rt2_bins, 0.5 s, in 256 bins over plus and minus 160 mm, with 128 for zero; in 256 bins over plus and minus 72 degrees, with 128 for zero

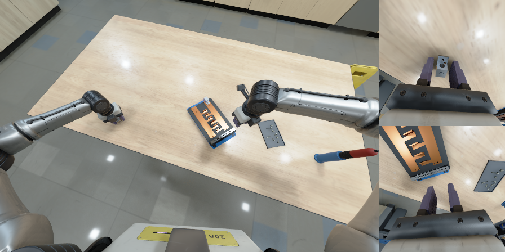R 440 -201 159, 0 0 -100, 44 -90 0, 27. L 480 406 17, 0 0 -100, 54 -84 0, 36. Base. Camera 216 3 646, 36 2 -93, 5 -100 0

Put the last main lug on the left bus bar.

0 128 128 128 128 128 128 182 128 128 128 128 128 128 255 128 128 128
